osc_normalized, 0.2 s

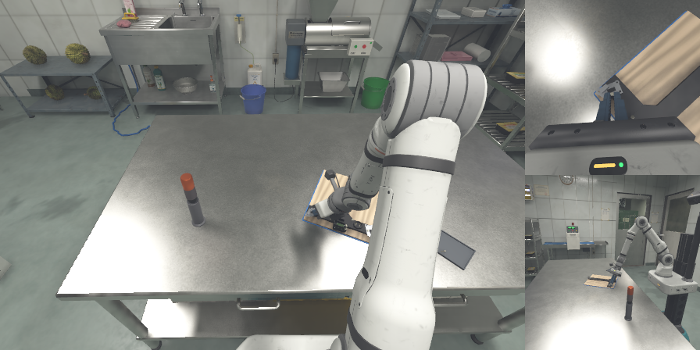R 556 -35 43, 43 28 -86, 48 -88 -5, 6. Base. Head 0 43. Camera 6 151 731, 73 1 -69, 1 -100 0

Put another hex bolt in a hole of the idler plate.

[0.001, 0.000, -0.015, 0.000, 0.000, 0.000, 0.90, 0.000, 0.000, 0.000, 0.000, 0.000]
